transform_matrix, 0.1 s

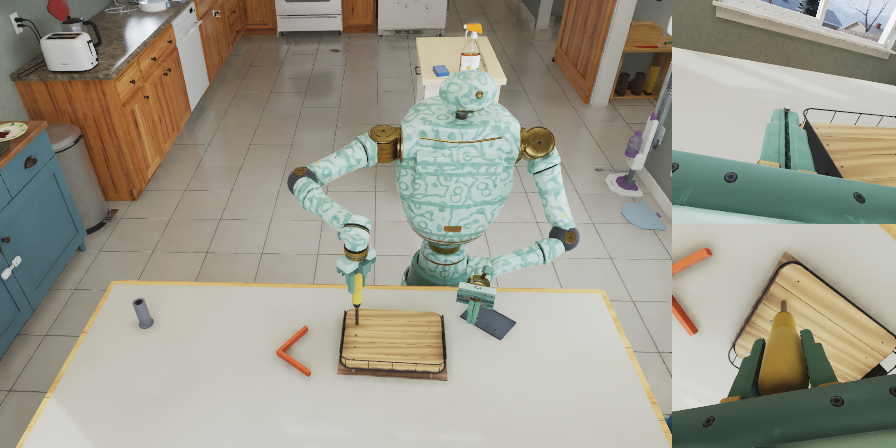R 489 -314 201, 0 -1 -100, -71 70 -1, 34. L 529 21 116, 96 -26 -5, -26 -96 0, 2. Base. Camera 1642 -248 1305, -79 -8 -60, -7 100 -4
right matrix: -0.704 -0.710 0.002 0.489 -0.710 0.704 -0.006 -0.314 0.003 -0.006 -1.000 0.201; gripper: 0.034
left matrix: 0.050 -0.263 0.963 0.529 -0.013 -0.965 -0.263 0.021 0.999 0.001 -0.052 0.116; gripper: 0.002
base: 0.000 0.000 0.000

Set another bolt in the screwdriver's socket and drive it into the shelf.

right matrix: -0.704 -0.710 0.001 0.489 -0.710 0.704 -0.006 -0.314 0.004 -0.005 -1.000 0.211; gripper: 0.000
left matrix: 0.051 -0.263 0.963 0.529 -0.013 -0.965 -0.263 0.021 0.999 0.001 -0.052 0.116; gripper: 0.003
